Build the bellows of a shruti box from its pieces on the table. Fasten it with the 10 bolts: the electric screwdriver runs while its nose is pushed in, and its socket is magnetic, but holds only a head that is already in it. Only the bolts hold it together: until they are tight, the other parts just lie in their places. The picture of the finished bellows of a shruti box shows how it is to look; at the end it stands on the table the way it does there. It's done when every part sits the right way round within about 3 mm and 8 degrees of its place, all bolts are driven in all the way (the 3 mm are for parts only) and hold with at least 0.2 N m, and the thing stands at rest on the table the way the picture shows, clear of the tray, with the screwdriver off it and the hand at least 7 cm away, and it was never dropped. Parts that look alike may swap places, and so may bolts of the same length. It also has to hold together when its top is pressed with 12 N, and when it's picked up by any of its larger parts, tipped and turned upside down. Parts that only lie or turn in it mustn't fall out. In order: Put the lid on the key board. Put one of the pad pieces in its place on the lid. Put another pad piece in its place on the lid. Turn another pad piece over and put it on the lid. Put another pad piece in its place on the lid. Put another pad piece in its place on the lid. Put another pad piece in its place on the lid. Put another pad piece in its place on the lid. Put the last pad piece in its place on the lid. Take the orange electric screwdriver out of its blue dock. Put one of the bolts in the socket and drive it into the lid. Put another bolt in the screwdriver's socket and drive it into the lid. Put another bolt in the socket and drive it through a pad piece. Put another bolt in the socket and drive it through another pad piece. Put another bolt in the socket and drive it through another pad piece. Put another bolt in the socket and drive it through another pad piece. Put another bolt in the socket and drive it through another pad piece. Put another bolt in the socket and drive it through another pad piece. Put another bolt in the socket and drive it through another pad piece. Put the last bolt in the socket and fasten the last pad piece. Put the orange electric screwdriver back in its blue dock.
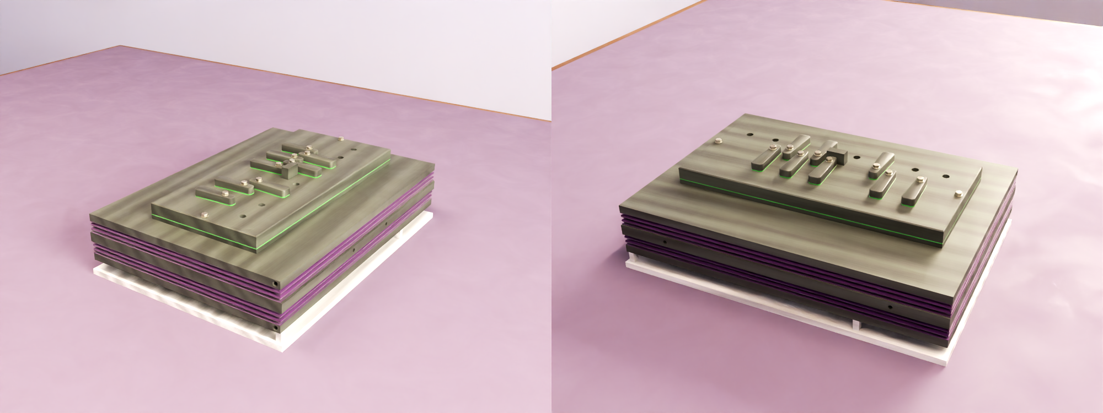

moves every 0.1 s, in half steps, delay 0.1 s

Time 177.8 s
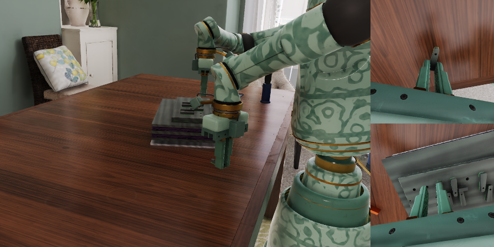C518 R520572548504600500492500400017e565531606 L527586442497600495580505559010e562503388

R541496596499518498500 L442444577500538500500
R543498599502518499500 L443450578500540500500
R542500602501518497500 L447458581500542500500
R541502604501518497500e570502576 L451466586500546500500e415538558
R542500602499518498500 L455474590500550500500
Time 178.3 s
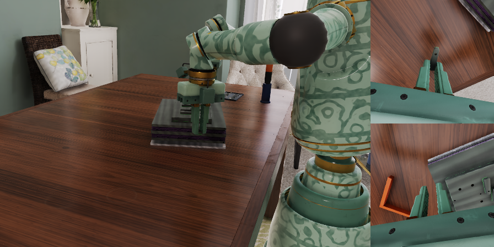C518 R530571571504600499478500402017e576530624 L514575460496600496595505531010e546512396

R545498598500518500500 L460480591499554503500
R546498598502520499500 L463484593501558502500
R546500596501520497500 L465486597501560502500
R545502594501518497500 L469490597501562502500
R546504591500518500500 L477492594501564502500
